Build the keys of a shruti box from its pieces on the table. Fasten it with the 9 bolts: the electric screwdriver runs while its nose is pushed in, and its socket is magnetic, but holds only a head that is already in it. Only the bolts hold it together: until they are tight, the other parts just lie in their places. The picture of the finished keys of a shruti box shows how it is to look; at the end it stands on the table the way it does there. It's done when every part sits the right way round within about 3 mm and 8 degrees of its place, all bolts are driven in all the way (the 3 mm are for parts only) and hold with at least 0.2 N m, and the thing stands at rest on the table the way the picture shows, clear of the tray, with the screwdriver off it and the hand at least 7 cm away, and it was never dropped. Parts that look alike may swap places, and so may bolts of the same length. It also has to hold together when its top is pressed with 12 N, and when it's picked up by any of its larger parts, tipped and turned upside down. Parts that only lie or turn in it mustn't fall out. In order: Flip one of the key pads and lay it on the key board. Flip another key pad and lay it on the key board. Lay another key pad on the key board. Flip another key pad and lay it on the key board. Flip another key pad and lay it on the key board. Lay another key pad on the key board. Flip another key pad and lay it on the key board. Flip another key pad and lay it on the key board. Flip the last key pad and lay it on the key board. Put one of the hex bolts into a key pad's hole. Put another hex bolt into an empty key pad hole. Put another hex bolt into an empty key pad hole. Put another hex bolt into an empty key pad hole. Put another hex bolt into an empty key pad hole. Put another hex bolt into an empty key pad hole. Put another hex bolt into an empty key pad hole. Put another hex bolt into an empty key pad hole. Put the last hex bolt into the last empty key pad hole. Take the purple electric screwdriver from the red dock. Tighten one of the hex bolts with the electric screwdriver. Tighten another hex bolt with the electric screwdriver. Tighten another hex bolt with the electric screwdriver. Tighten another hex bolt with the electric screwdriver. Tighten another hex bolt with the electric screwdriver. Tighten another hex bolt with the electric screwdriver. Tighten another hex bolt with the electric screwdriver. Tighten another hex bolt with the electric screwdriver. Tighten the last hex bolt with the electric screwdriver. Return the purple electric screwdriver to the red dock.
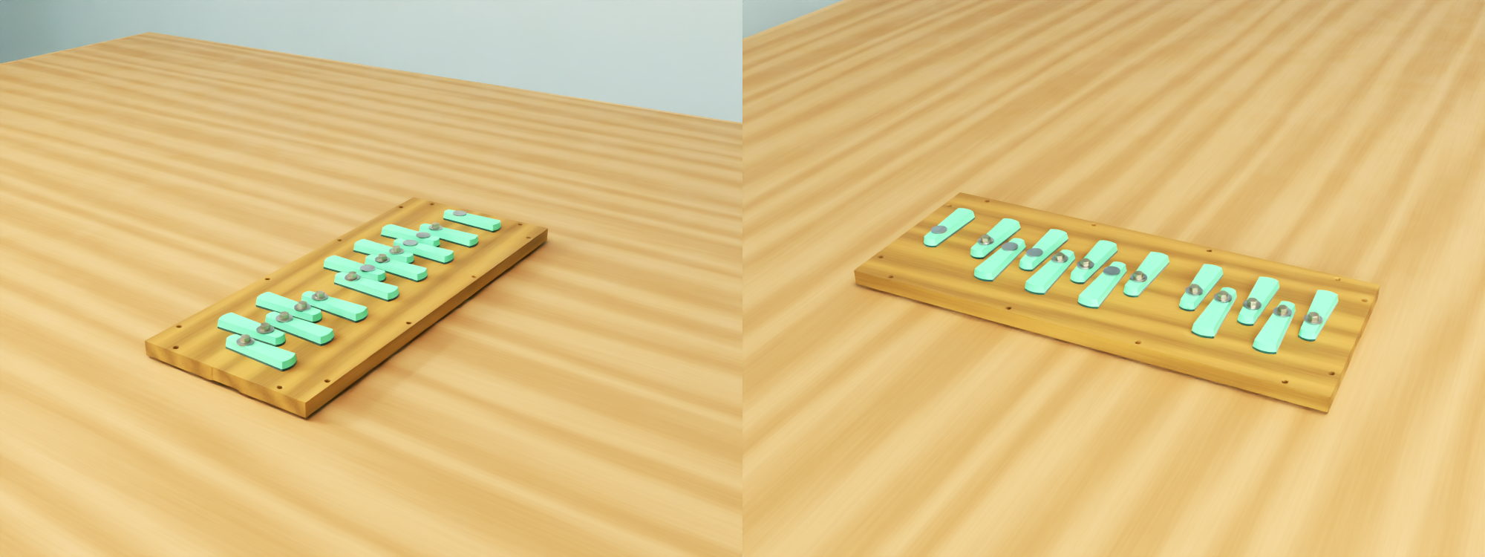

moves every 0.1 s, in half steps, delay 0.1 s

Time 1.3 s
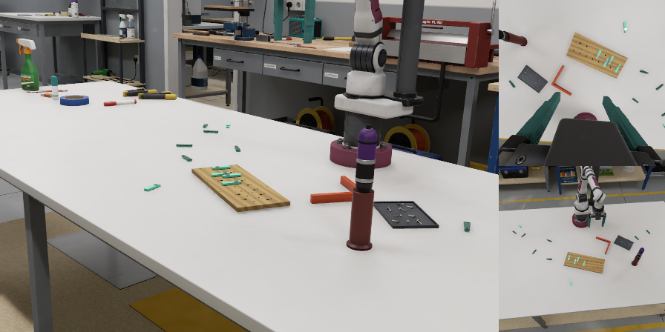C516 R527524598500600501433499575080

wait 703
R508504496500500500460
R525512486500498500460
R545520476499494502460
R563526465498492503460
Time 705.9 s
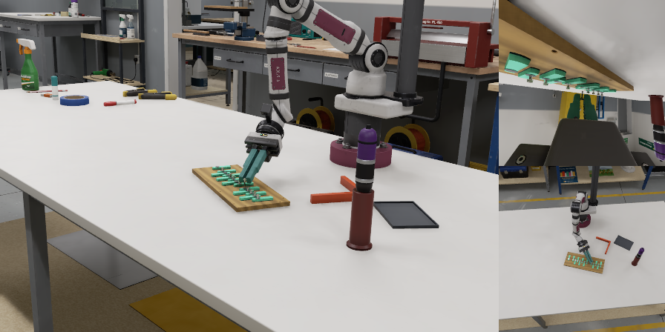C516 R502601583467545417593500463006

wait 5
R500500500499500502500
hold
hold
hold
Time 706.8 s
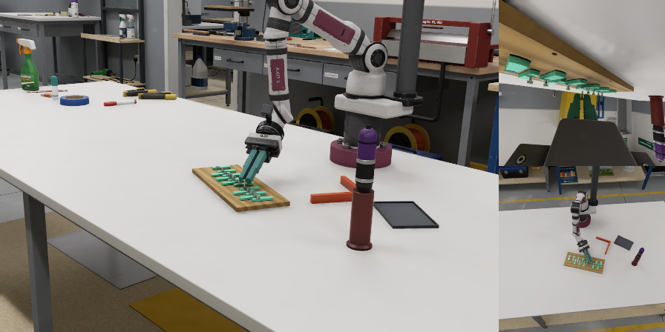C516 R502601583467545417593500463006

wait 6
R500504500
R502506501
R500504503
hold
R500504500
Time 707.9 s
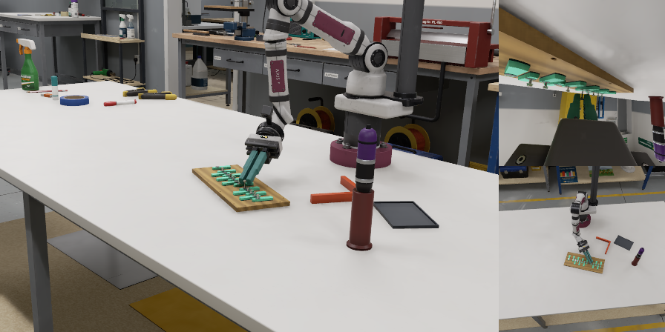C516 R502602584466545417593500463006

hold
R500504500
R500504500
R500504500
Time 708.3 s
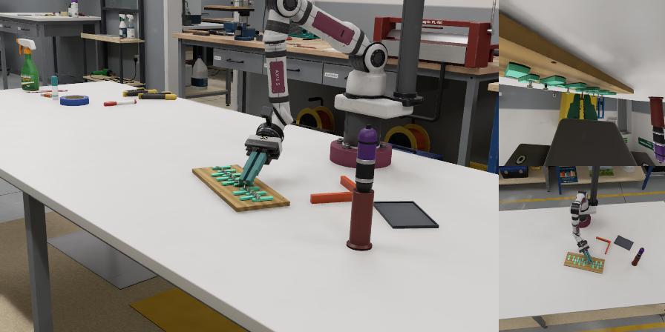C516 R502602584467544417593500463006

R500502500
R500502500
hold
R500502500
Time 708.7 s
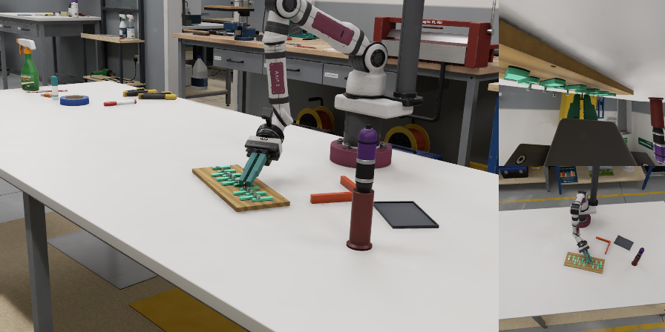C516 R502603584467545417593500463006

R499504502500500500508
hold
R500500500
hold
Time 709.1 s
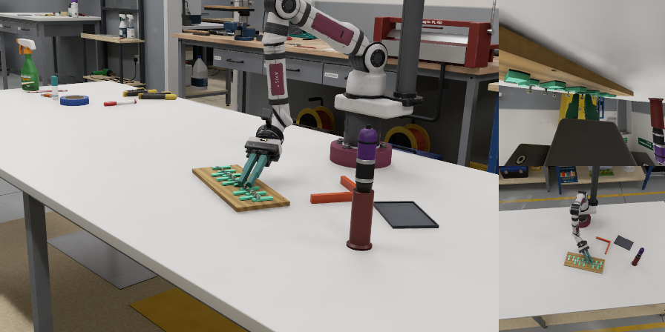C516 R502603584467545417593500463010

hold
hold
hold
hold
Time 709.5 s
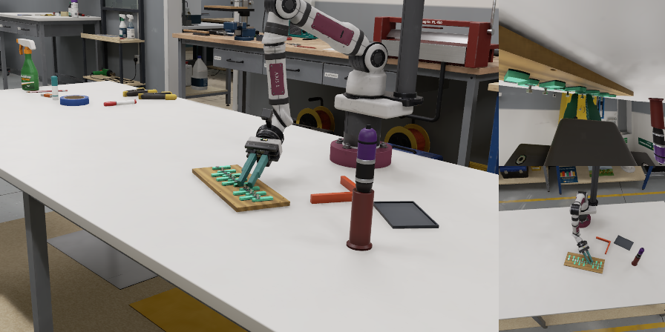C516 R502603584467545417593500463014

hold
hold
hold
hold
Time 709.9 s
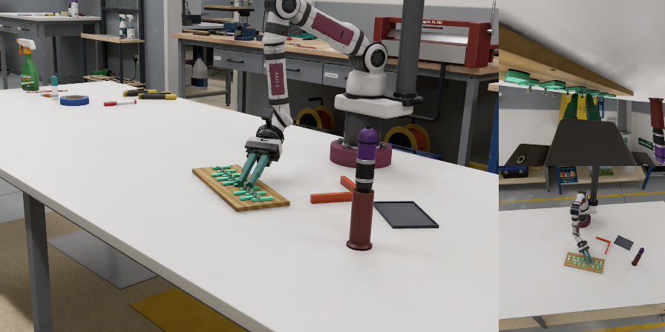C516 R502603584467545417593500463014

hold
hold
hold
hold
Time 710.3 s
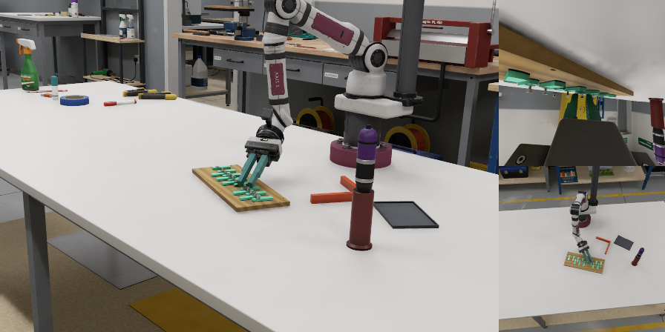C516 R502603584467545417593500463014

hold
hold
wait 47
R500492500
R500482500
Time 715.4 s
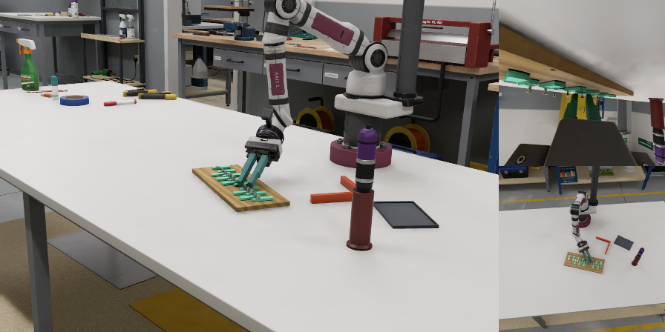C516 R502603584467545417593500463014

R502470501503496500500
R506462502505492496500
R513456500512486494500
R521454498518478493540
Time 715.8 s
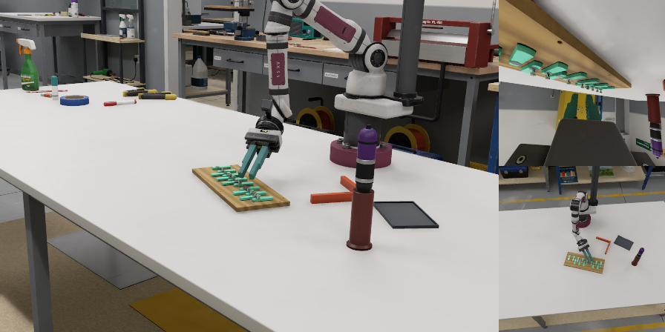C516 R503597584469547417594500465014

R527458497520472493540
R527464497522470494540
R530468497524468495540
R530468497525468496530
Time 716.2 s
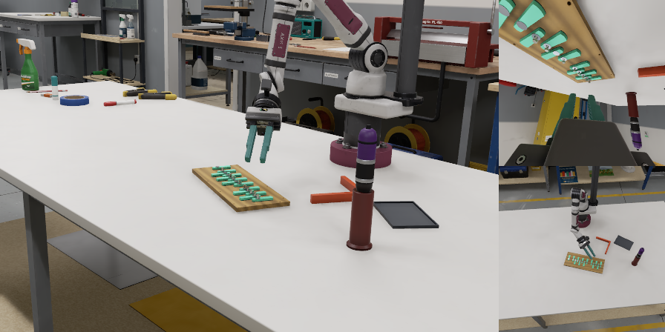C516 R508589584485558420598500481022

R528466496526468499500
R526466495526468499500
R526466495524466501500
R526468495525464503500
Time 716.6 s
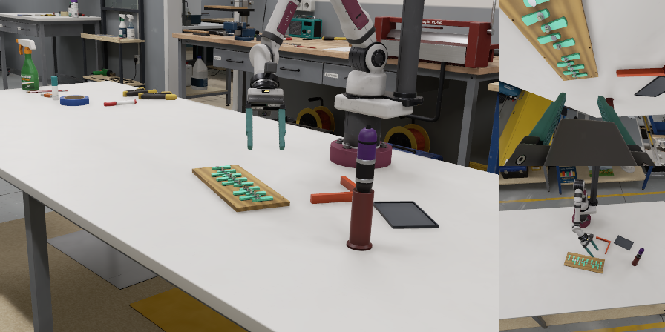C516 R515581583505574433600500507059

R527468490525462503500
R528468489524462505500
R528466486522460507500
R529466481521456508500
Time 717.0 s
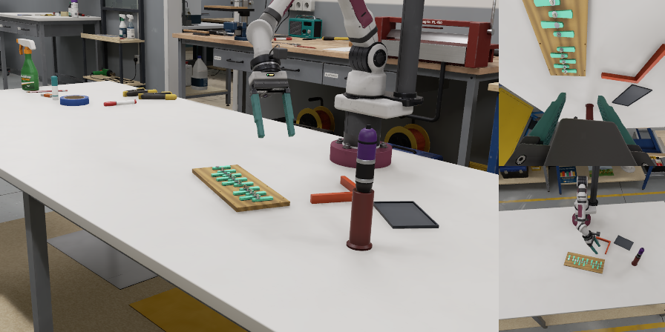C516 R520574582516585449595500531059

R528468479520454510500
R528468476517452510500
R527468470514450511500
R527466467513448512500
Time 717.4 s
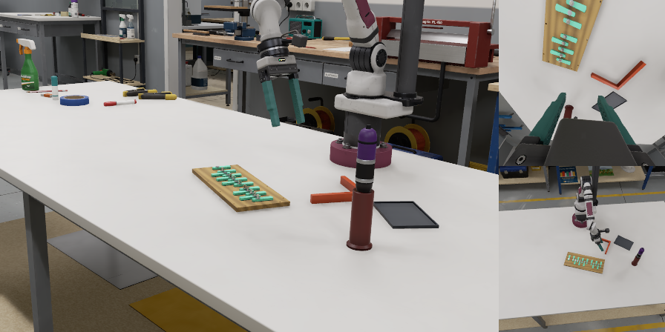C516 R527566577523593473577500564059

R529466464510446513500
R531466461508444513500
R528468456506442515500
R524470451506440515500
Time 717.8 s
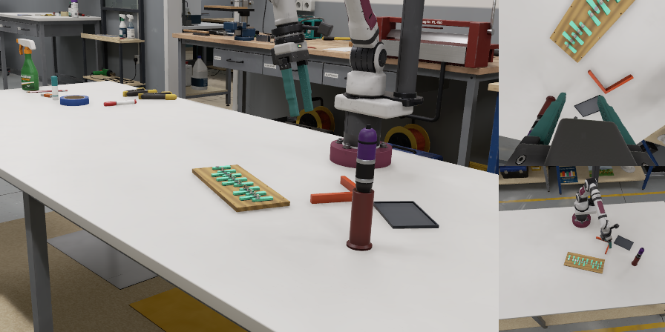C516 R533558569520598490545500590059

R522474447504440515500
R523476442500440517500
R524478441498440519500
R524482441497442518500
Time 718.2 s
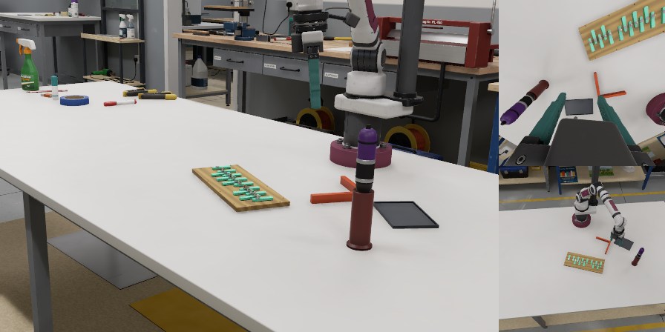C516 R539552558509600501500499600059

R526486435494442518500
R525488429491442518500
R524488424488444519500
R526490422487444518500
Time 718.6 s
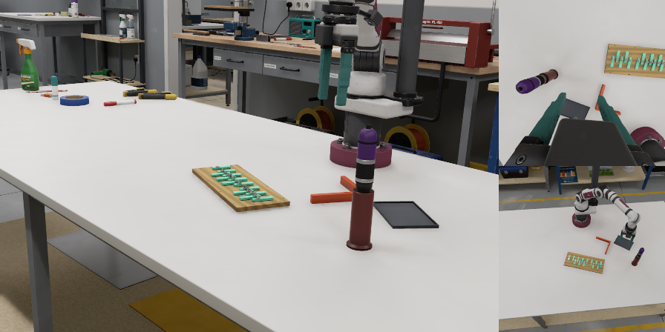C516 R544548546496600500462499592059

R526492417485444516500
R526494415482446517500
R525508416479448514500
R523526422480450510500
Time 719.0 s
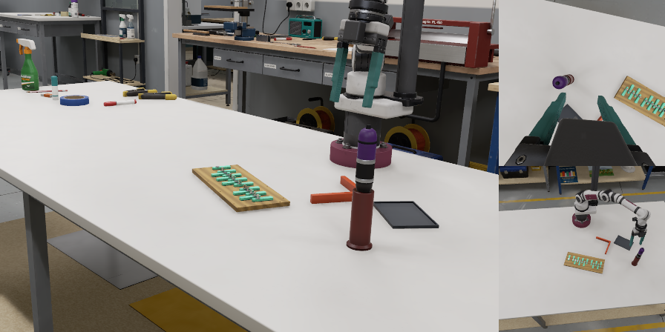C516 R551546527485598485424498564059

R515548439485464506500
R507568460489478504500
R503578480
R499574492496498499500
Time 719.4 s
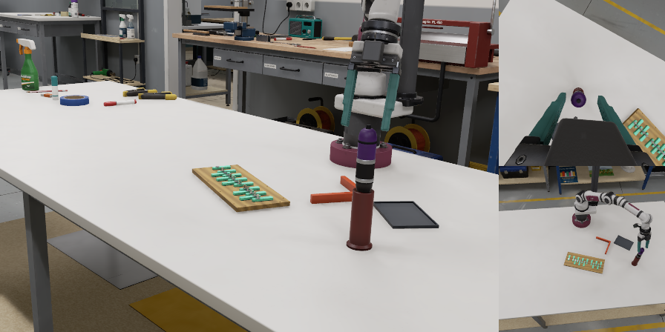C516 R555556514485595471409498540059

R498560499
R499546502
R500526503
R499508502
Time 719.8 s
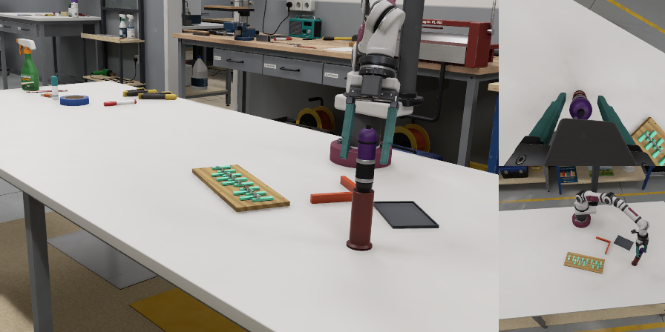C516 R555569513486594469408499539059

hold
hold
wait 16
R500504500
R502514501
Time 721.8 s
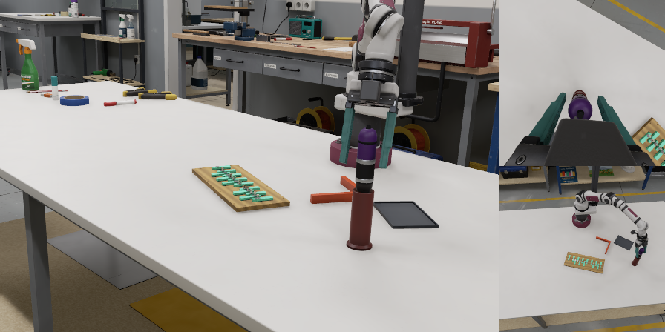C516 R555571513486594469408499540059

R503524502
R502524501
R500520500
R500512500
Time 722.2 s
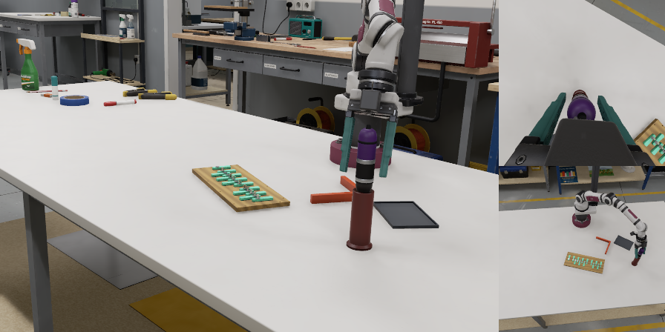C516 R555576513486594469408499540059

hold
hold
R500500500500500500466
hold
hold
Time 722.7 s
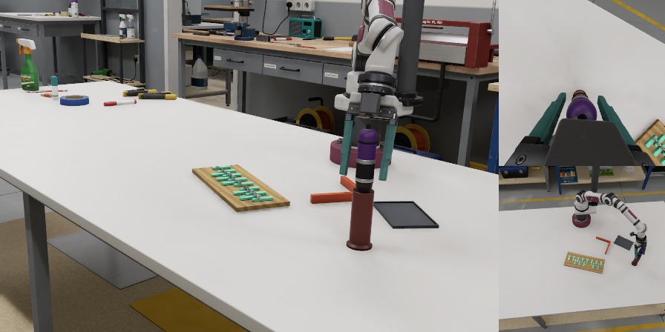C516 R555577513486594469408499540059

hold
hold
hold
hold
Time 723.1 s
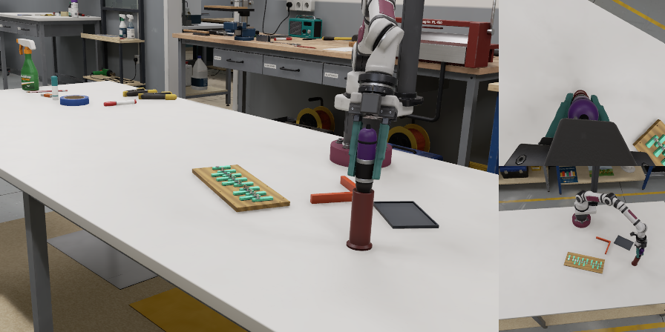C516 R556577513486594469408500540033

R497500500502500501492
hold
hold
R497500500499500502500
hold
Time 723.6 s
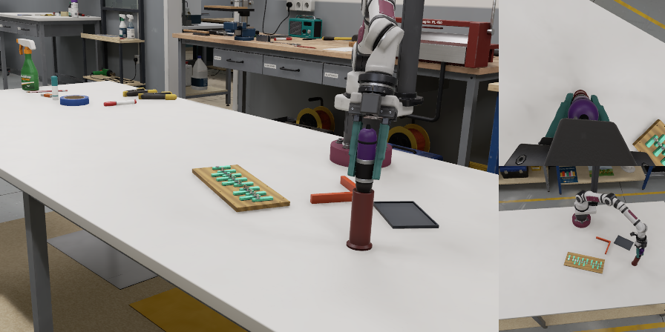C516 R556577513487594469408500540033

hold
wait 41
R497492500
R500474500
R501452498
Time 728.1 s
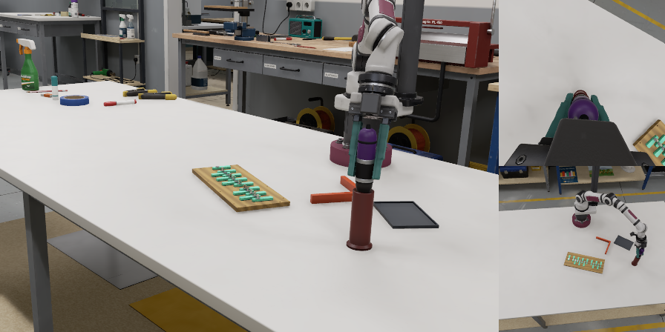C516 R556576513486594469408500540033

R501432498
R502420501
R502416501
R500416500
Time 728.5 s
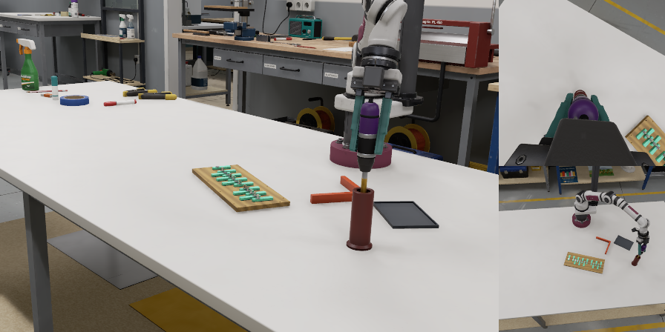C516 R556563513486594469408499540033

R500420500
R499430504
R496444515
R485458531500504500500
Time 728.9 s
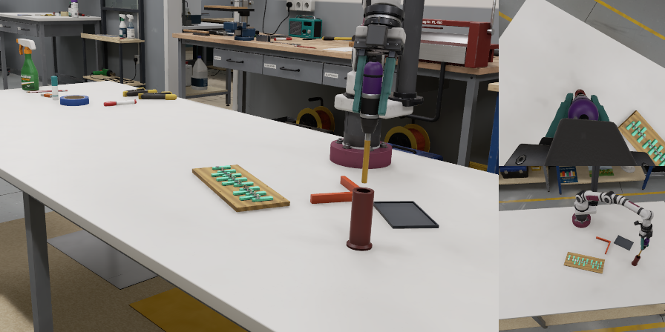C516 R556548514486594469408499540033

R465474557500510500500
R452486579502514501500
R444494588503514500500
R442498589503516500500
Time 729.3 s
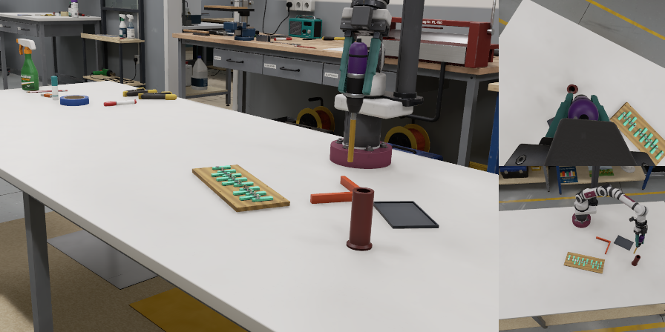C516 R549540525484594469411499545033

R443502587503516500500
R444508585503516500500
R443510587503516500500
R443512587502516501500
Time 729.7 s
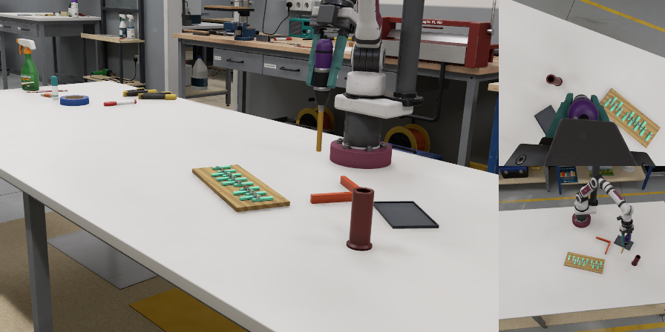C516 R537540542481594471416500554033

R446514587502516501500
R444516585503516500500
R444518585503516500500
R444522585502516501500
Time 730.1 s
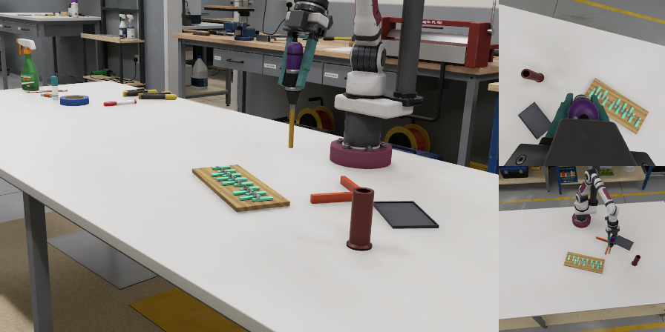C516 R523544563478594473424500564033

R444522585502516501500
R441522586504516501500
R441522583504514501500
R441522583502514501500
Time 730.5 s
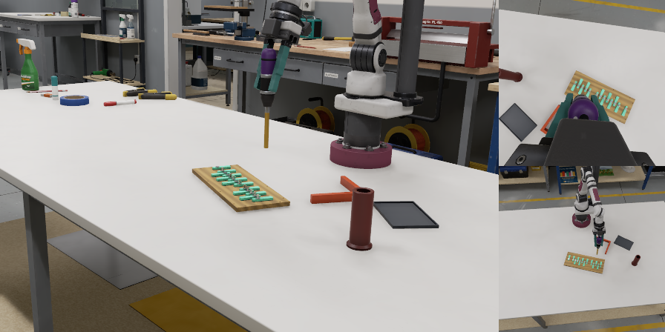C516 R510549581475594477431500573033

R441524583502516501500
R442528581502516501500
R442532581502516501500
R448538576503514500500
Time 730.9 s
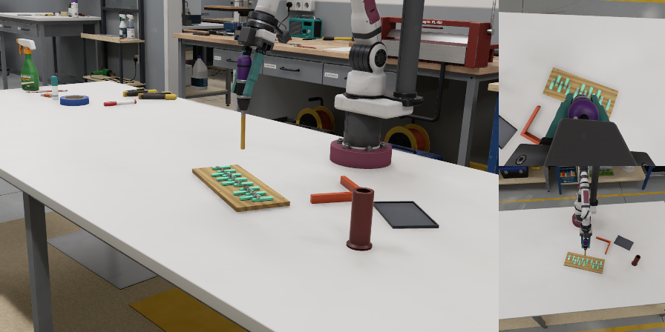C516 R497555599473594479440500580033

R458548563503512500500
R471552546502508501500
R485542524
R497530508
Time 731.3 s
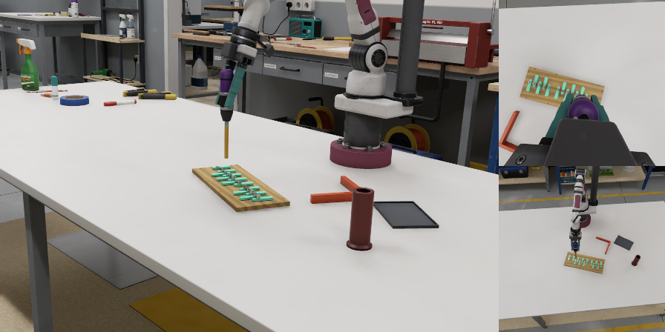C516 R488565613471594482447500585033

R500518503
R502508501
R500504500
hold
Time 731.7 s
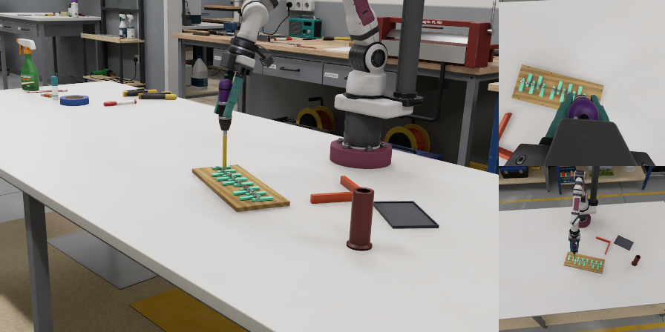C516 R488570614471594483447499585033

R499500502
hold
R500498500
hold
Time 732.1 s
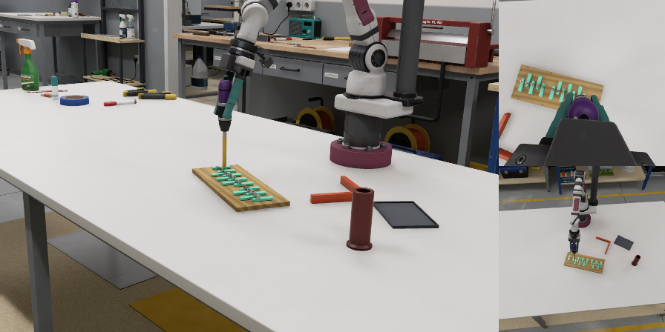C516 R488571614471594483447499585033

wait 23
R499498504
R497498508
R496498509
R496500509
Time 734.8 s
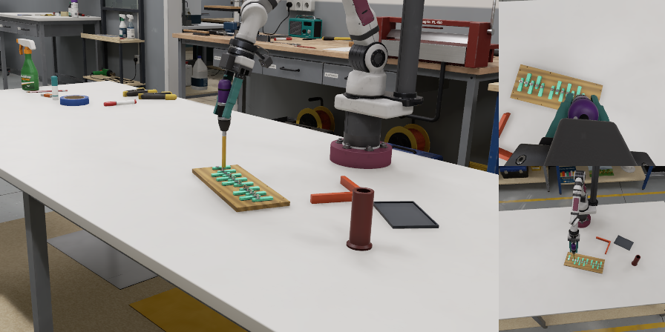C516 R487571615471594482447500585033

R498500509
R500500507
R499500504
R500502503
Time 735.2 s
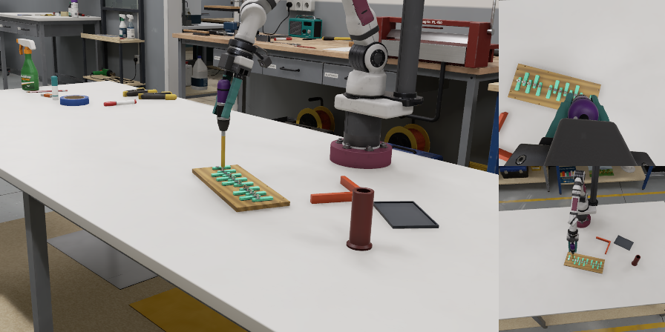C516 R487571617471594482447499585033

hold
R500500500
R498500499
R500500497
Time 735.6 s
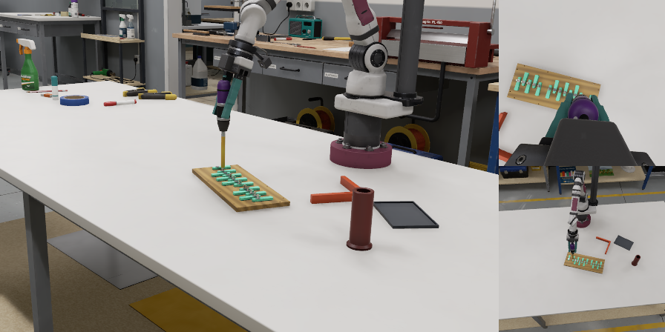C516 R487571617471594482447499585033

hold
R500500500
R500502503
hold
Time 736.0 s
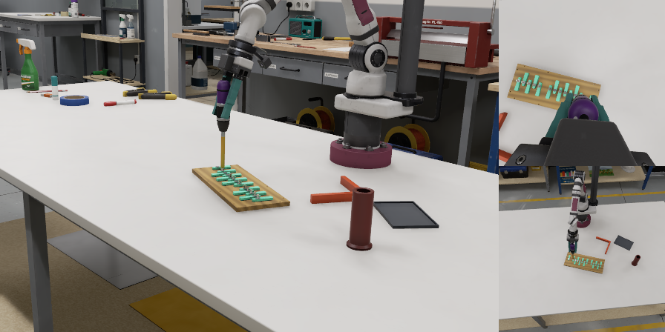C516 R487571616471594482447499585033

R500504500
hold
hold
hold
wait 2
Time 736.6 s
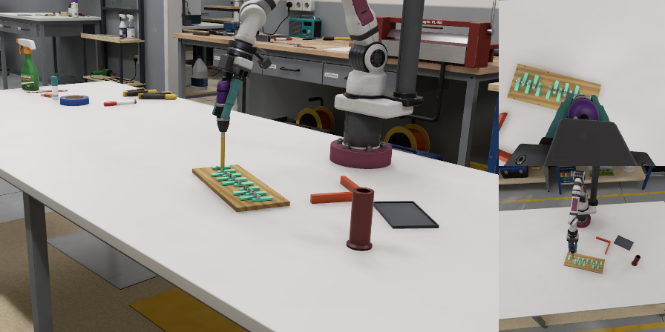C516 R487571617471594482447500585033

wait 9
R500502500
R500496500
R500488500
R495486504
R491488508
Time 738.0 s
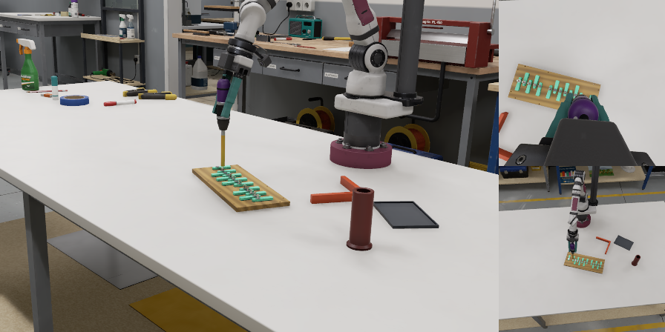C516 R486570617471594483447499585033

R492494511
R494498511
R495498506
R496498505
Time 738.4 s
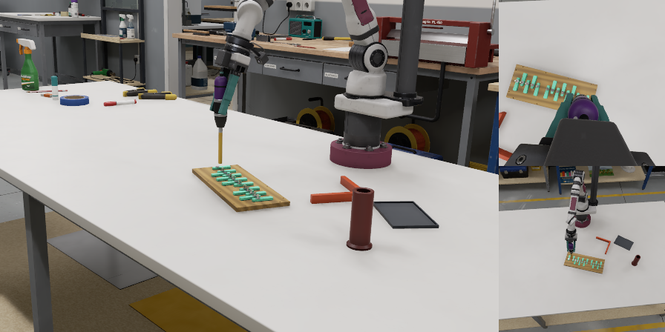C516 R485569619471594482447499585033

hold
hold
hold
hold
